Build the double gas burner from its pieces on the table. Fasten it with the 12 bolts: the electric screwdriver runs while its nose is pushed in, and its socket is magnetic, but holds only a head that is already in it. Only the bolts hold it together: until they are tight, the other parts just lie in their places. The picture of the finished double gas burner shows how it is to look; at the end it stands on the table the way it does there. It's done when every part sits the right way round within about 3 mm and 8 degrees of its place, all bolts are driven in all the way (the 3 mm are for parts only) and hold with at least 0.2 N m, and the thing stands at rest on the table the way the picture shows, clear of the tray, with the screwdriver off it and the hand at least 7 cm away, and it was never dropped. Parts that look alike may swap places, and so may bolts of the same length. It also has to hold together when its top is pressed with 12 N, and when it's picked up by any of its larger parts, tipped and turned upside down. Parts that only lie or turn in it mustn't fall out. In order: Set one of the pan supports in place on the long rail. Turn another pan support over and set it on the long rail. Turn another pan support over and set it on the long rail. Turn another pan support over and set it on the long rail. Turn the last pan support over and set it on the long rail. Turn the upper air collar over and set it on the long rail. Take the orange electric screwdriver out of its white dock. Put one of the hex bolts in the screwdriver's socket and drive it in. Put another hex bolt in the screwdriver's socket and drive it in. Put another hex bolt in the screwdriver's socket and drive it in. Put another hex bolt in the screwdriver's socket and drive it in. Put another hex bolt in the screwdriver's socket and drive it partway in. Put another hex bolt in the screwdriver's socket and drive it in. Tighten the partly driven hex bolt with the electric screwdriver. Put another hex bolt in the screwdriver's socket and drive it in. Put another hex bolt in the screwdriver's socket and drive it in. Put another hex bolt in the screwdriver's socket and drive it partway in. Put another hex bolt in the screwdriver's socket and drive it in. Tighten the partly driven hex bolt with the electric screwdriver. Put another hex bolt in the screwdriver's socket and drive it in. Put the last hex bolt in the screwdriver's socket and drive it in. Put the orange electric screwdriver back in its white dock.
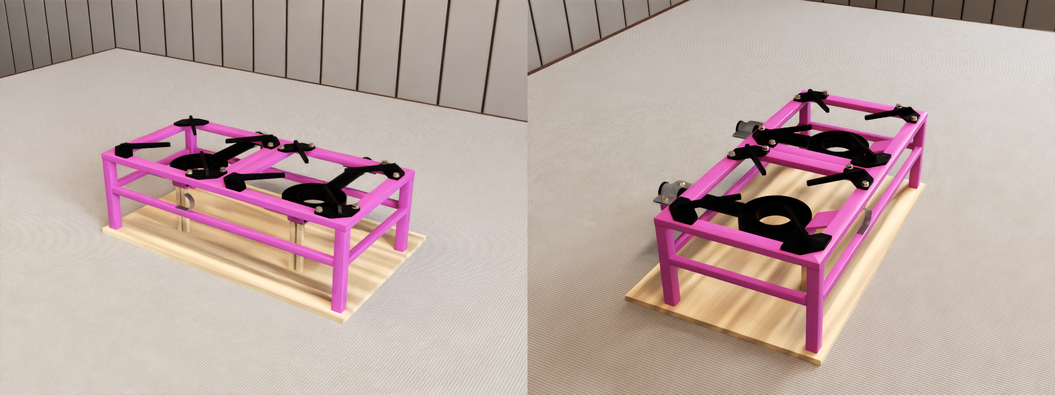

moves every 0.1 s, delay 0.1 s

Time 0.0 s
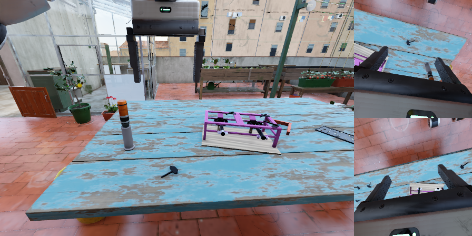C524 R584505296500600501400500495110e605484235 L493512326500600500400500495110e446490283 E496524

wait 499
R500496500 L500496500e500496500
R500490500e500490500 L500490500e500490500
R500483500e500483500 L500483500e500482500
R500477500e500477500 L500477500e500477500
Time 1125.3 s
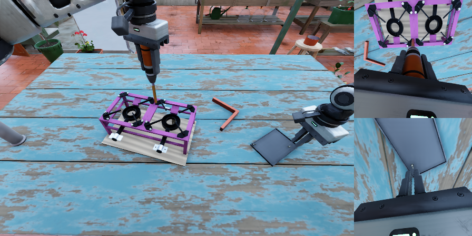C551 R608617314500600499475501597007e627559245 L483564345500600500416500554034e426524303 E500550

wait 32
L500501500
L500502500
L500502499
L500501499
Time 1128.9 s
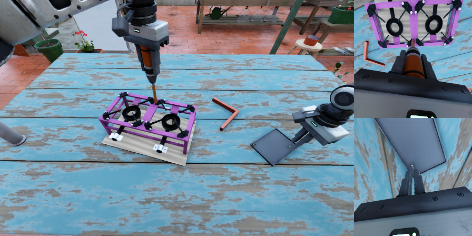C551 R608617314500600499475501597007e627559245 L483565345501600500416500554034e426525303 E500550

L500501500
hold
hold
hold
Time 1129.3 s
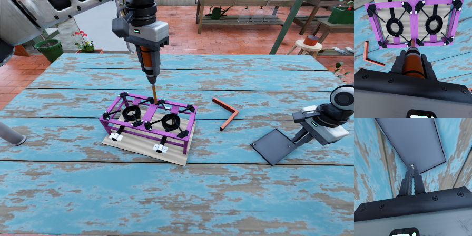C551 R608617314500600499475501597007e627559245 L483565345501600500416500554034e426525303 E500550

Le502509502
hold
hold
hold
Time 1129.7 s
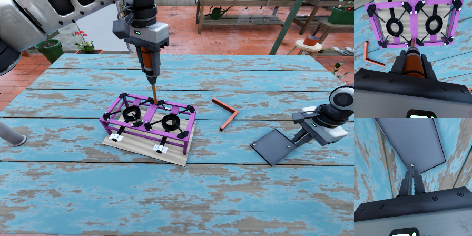C551 R608617314500600499475501597007e627559245 L483565345500600500416500554034e426528304 E500550

hold
hold
hold
hold
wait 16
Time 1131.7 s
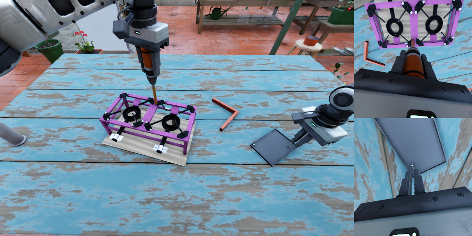C551 R608617314500600499475501597007e627559245 L483565345501600500416500554034e426528304 E500550

hold
hold
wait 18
L500502500
L500504500
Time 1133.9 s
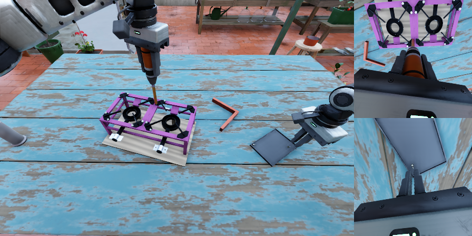C551 R608617314500600499475501597007e627559245 L483565345501600500416500554034e426528304 E500550

L500506500
hold
L500504500
L500504500
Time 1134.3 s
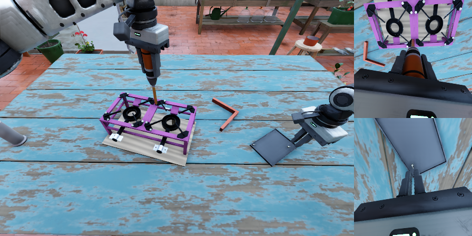C551 R608617314500600500475501597007e627559245 L483566345500600501416500554034e426528304 E500550

hold
hold
hold
hold
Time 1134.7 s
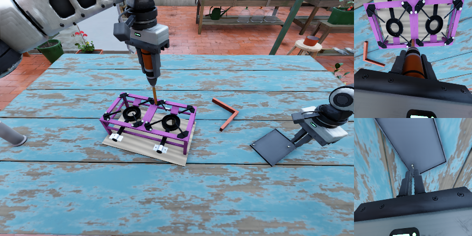C551 R608617314500600499475501597007e627559245 L483566345500600501416500554034e426528304 E500550

L500504501
hold
hold
L500504500
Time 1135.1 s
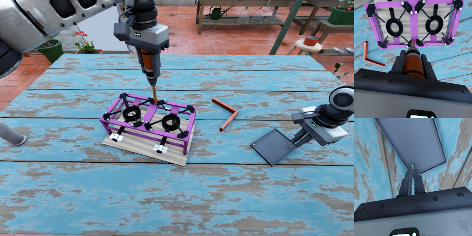C551 R608617314500600499475501597007e627559245 L483566345500600500416500554034e426528304 E500550

hold
L499504500
hold
hold
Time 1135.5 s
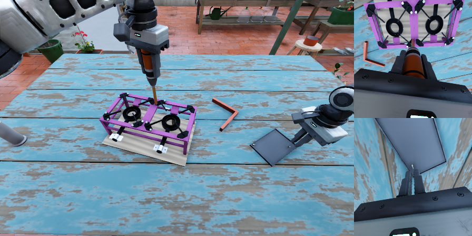C551 R608617314500600500475501597007e627559245 L483567345501600500416500554034e426529304 E500550

L500504501
L500505501
hold
hold
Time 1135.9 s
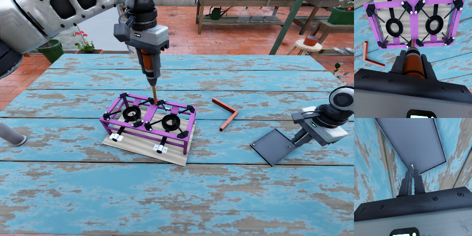C551 R608617314500600500475501597007e627559245 L483567345501600500416500554034e426529304 E500550

L500504500
hold
hold
hold
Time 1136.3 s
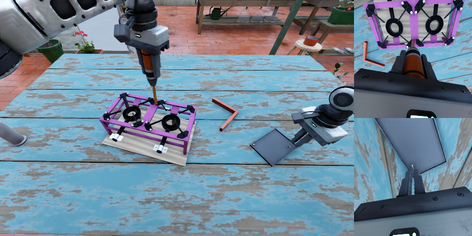C551 R608617314500600500475501597007e627559245 L483567345500600500416500554034e426529304 E500550

L500504500
hold
hold
L500504500
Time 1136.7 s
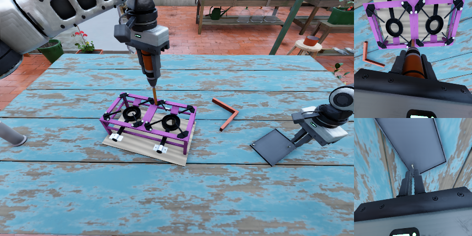C551 R608617314500600499475501597007e627559245 L483567345500600501416500554034e426529304 E500550

hold
hold
L500504500
hold
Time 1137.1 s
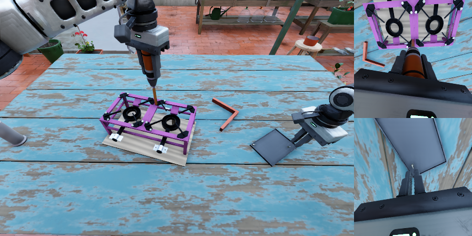C551 R608617314500600499475501597007e627559245 L483567345500600501416500554034e426529304 E500550

hold
hold
hold
hold
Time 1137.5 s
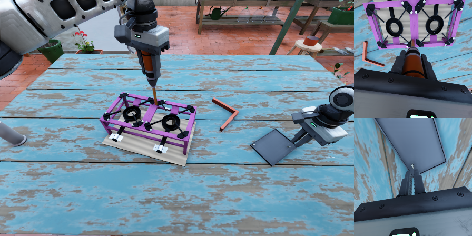C551 R608617314500600499475501597007e627559245 L483567345500600501415500553034e426529304 E500550

hold
hold
hold
hold
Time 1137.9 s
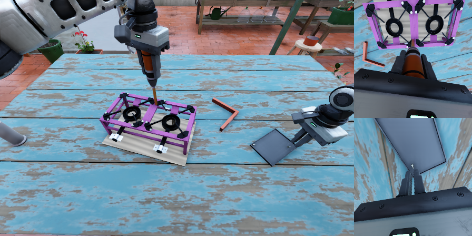C551 R608617314500600499475501597007e627559245 L483567345500600501416500554034e426529304 E500550

hold
hold
hold
hold
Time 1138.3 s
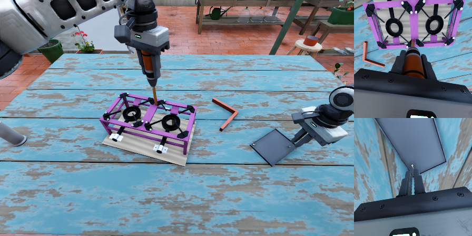C551 R608617314500600499475501597007e627559245 L483567345500600501416500554034e426529304 E500550

hold
hold
hold
hold
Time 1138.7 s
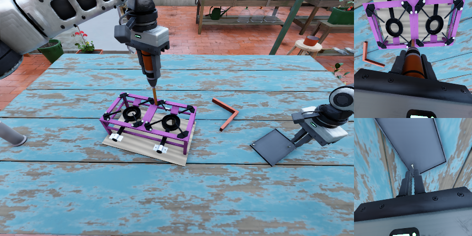C551 R608617314500600499475501597007e627559245 L483567345500600501416500554034e426529304 E500550

hold
hold
hold
hold
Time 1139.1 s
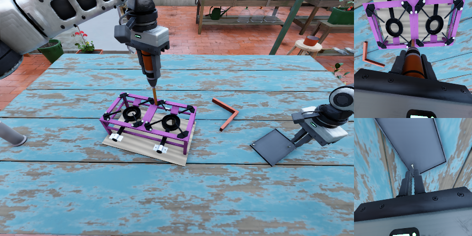C551 R608617314500600499475501597007e627559245 L483567345500600501416500554034e426529304 E500550

hold
hold
hold
hold
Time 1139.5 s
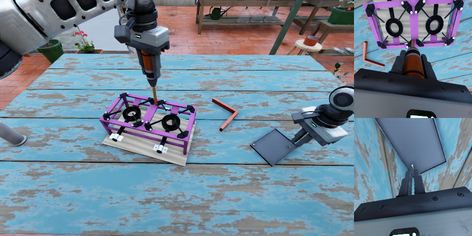C551 R608617314500600499475501597007e627559245 L483567345500600501416500554034e426529304 E500550

hold
hold
hold
hold
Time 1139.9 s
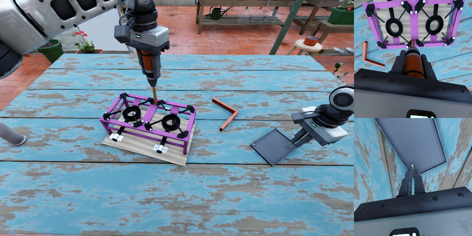C551 R608617314500600499475501597007e627559245 L483567345500600501416500554034e426529304 E500550

hold
hold
hold
hold
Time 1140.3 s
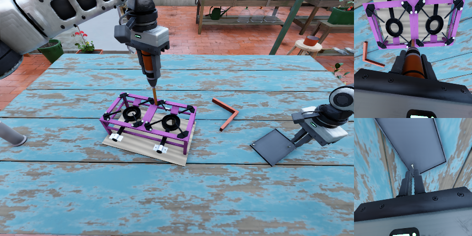C551 R608617314500600499475501597007e627559245 L483567345500600501416500554034e426529304 E500550

hold
hold
hold
hold
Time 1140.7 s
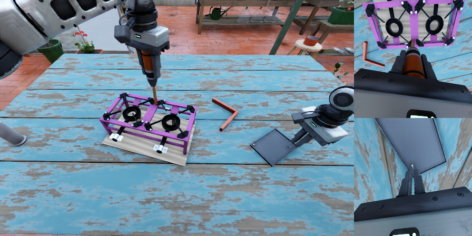C551 R608617314500600499475501597007e627559245 L483567345500600501416500554034e426529304 E500550

hold
hold
hold
hold
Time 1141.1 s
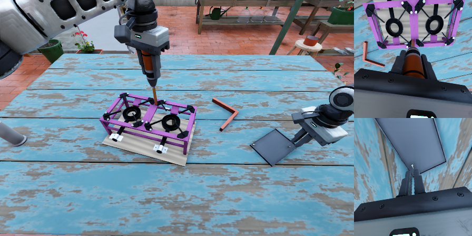C551 R608617314500600499475501597007e627559245 L483567345500600501416500554034e426529304 E500550

hold
hold
hold
hold
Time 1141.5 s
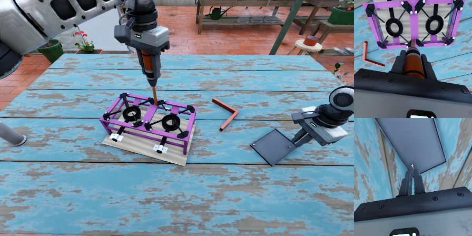C551 R608617314500600499475501597007e627559245 L483567345500600501416500554034e426529304 E500550

hold
hold
L500503500
L500500500
